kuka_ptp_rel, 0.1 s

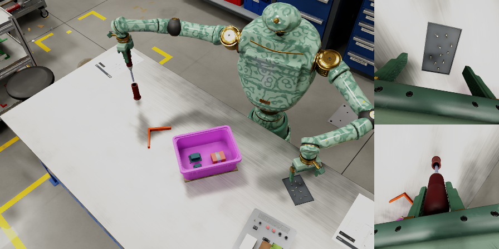R joints 58 88 -28 50 125 -136 -95, 293 -757 312, 0 0 -100, -97 -26 0, 35. L joints 71 55 -77 102 98 -102 -61, 485 311 111, 8 9 -99, 65 -76 -2, 109. Torso joints 322. Base. Camera 1448 302 1521, -55 -34 -76, -47 88 -6

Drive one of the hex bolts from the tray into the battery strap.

R: PTP_REL {A1 0.05, A2 -0.05, A3 0.03, A4 -0.03, A5 -0.05, A6 -0.06, A7 0.02}
R: GRIP(22.2)
L: PTP_REL {A1 -1.10, A2 -0.28, A3 0.15, A4 -1.55, A5 -1.36, A6 1.78, A7 -0.89}
